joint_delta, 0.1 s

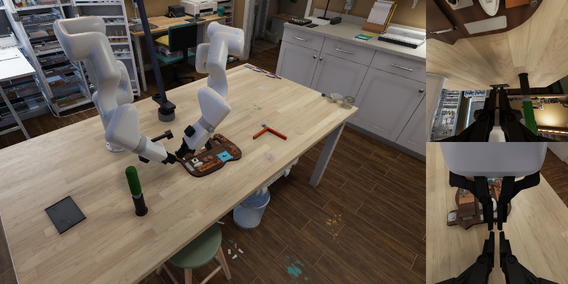R joints -6 -8 -2 153 67 49 -132, 425 -251 118, 22 67 -71, 95 -30 1, 8. L joints 32 32 16 101 55 38 75, 439 -198 130, -21 -67 -71, 96 -30 0, 6. Camera 1099 -630 826, -57 53 -63, 66 75 2

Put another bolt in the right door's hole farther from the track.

R463430474517413526557501 L505460490542482500519494
